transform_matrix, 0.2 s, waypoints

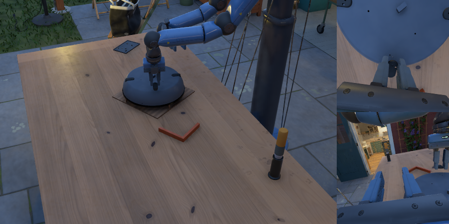R 401 -53 973, 1 100 0, 100 -1 0, 40. L 585 97 901, -5 -9 -99, -95 30 2, 21. Base. Camera 1086 1561 1855, -29 -75 -59, -93 37 -1
right matrix: 0.000 1.000 0.007 0.401 -0.004 -0.007 1.000 -0.053 1.000 0.000 0.004 0.973; gripper: 0.040
left matrix: -0.293 -0.955 -0.049 0.585 -0.951 0.297 -0.088 0.097 0.099 0.021 -0.995 0.901; gripper: 0.021
base: 0.000 0.000 0.000

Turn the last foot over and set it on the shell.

right matrix: 0.000 1.000 0.007 0.401 -0.001 -0.007 1.000 -0.053 1.000 0.000 0.001 0.973
left matrix: -0.315 -0.949 -0.009 0.595 -0.949 0.315 -0.002 0.102 0.004 0.008 -1.000 0.896; gripper: 0.011
